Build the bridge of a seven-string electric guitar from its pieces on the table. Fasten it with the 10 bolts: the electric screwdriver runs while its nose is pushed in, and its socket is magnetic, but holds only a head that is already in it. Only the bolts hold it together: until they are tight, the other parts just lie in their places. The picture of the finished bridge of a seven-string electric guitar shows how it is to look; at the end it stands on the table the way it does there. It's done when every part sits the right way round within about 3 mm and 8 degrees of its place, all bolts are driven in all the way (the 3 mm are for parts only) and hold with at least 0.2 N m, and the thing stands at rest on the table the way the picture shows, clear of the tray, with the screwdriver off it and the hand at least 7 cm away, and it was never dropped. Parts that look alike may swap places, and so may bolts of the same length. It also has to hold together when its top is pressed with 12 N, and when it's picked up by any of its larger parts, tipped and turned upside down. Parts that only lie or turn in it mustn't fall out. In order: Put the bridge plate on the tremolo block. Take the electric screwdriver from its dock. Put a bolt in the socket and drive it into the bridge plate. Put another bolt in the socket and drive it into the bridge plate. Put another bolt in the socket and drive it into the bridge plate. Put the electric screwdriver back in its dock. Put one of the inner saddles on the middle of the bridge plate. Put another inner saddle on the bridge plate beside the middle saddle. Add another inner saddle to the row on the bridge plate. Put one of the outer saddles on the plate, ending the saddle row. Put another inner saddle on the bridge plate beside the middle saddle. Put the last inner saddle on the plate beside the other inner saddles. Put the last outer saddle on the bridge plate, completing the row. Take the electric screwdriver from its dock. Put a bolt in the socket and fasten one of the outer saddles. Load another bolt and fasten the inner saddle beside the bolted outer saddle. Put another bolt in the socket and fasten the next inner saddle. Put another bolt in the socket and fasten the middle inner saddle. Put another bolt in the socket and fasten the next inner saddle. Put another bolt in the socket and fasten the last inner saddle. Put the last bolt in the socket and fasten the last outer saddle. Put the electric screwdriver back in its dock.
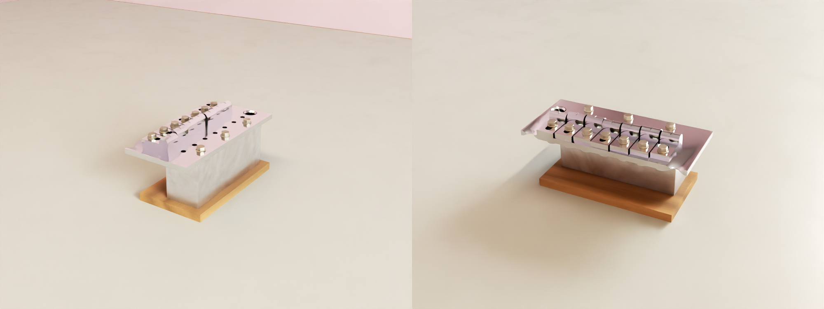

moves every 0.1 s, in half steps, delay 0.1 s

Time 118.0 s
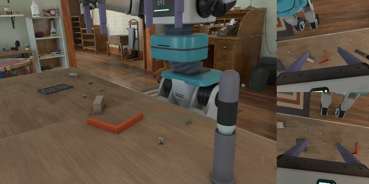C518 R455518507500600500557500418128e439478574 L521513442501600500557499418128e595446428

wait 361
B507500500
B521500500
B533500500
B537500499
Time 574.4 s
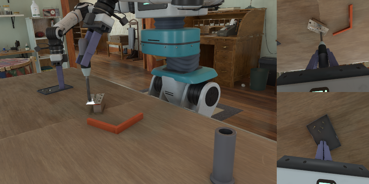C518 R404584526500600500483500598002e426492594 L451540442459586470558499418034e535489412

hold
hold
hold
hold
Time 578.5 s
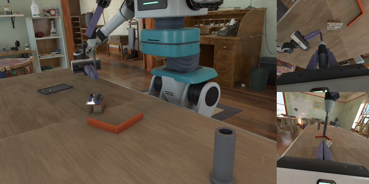C518 R457560479543516411410501457002e444528608 L452518477452587490518499402034e522477420

hold
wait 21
L500502500
L500506500
L501510502
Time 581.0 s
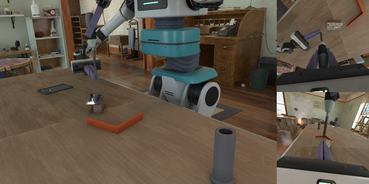C518 R457560479543516411410501457002e444528608 L452519477452587490518499402034e522477420

L499512503
R500498500 L499510503
L498506501
L500504500
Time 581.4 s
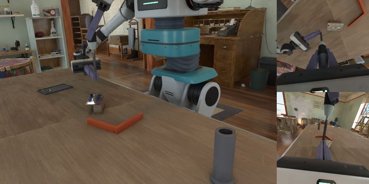C518 R457560478543516411410501457002e444528608 L452522477452587490518499402034e522478420

L503504501
L503504501
L502506499
L502508499
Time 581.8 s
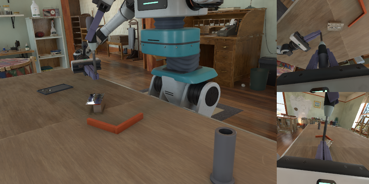C518 R457560479543517411410501457001e444528608 L452522477451587490518499402034e522479420

L503508501
R500496500497500499500 L504506502
L504506502
hold
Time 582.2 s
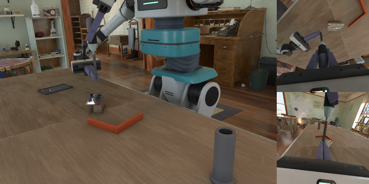C518 R457561479543516411410501457001e444528608 L452523478451586490518499402034e522479420

L503506501
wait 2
L503502501
L500498500
L500498500
